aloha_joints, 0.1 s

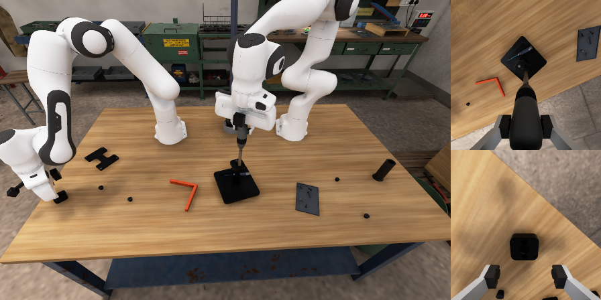R joints -52 30 5 121 -6 29 -170, 458 -778 64, 0 -1 -100, -79 -62 0, 65. L joints 25 -4 19 121 2 63 13, 439 -7 342, -1 0 -100, 50 86 -1, 36. Camera 991 -105 770, -72 5 -69, 6 100 1
[0.428, -0.067, 0.334, 2.115, 0.032, 1.097, 0.220, 0.45, -0.909, 0.527, 0.095, 2.108, -0.102, 0.508, -2.968, 0.81]

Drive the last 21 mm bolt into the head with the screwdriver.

[0.429, -0.064, 0.335, 2.114, 0.029, 1.097, 0.223, 0.00, -0.909, 0.527, 0.095, 2.108, -0.102, 0.508, -2.967, 0.81]
